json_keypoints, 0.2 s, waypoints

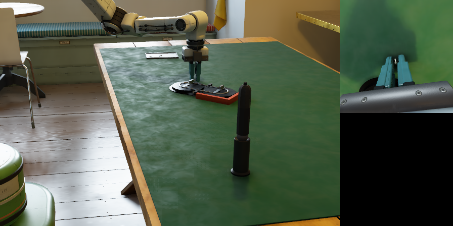R 808 3 12, 0 0 -100, 100 -1 0, 12. Base. Camera 336 -1912 578, 18 92 -34, 98 -19 0
{"arm": {"points": [808.1, 3.1, 132.0, 791.9, 3.3, 12.0, 824.2, 2.9, 12.0]}, "base": [0.0, 0.0, 0.000]}

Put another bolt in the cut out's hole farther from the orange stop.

{"arm": {"points": [808.3, 3.2, 131.6, 795.4, 3.3, 11.6, 821.1, 3.0, 11.6]}}
